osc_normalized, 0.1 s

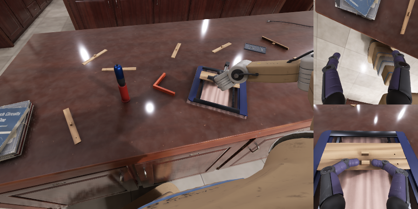R 467 -639 30, 49 -63 -61, -79 -62 1, 27, tips 0 -23 130, 0 20 130. L 413 371 260, 0 0 -100, 18 -98 0, 126, tips 0 75 146, 0 -74 147. Base. Head -28 50. Camera 94 -37 549, 56 -30 -77, -47 -88 0

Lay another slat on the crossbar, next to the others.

[0.000, 0.000, 0.000, 0.000, 0.000, 0.000, 0.52, 0.000, 0.000, 0.000, 0.000, 0.000, 0.000, 0.000, 0.000, 0.000, 0.000, 0.000, 0.000, -1.00, 0.000, 0.000, 0.000, 0.000, 0.000, 0.000, 0.000, 0.000, 0.000, 0.000, 0.000]
